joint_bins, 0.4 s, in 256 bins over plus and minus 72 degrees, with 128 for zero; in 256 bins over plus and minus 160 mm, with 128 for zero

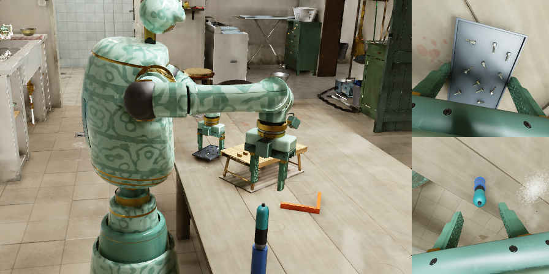R joints 68 109 -58 102 -117 111 -85, 298 -593 1048, 0 0 -100, 70 -71 0, 60. L joints 57 60 -82 123 86 -94 -42, 351 255 798, 0 0 -100, 71 -71 0, 96. Torso joints 314. Base. Camera -57 -1515 1507, 20 92 -34, 98 -20 2

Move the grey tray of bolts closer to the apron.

128 128 128 128 128 128 128 138 124 126 127 124 123 132 126 185 128 128 128 128
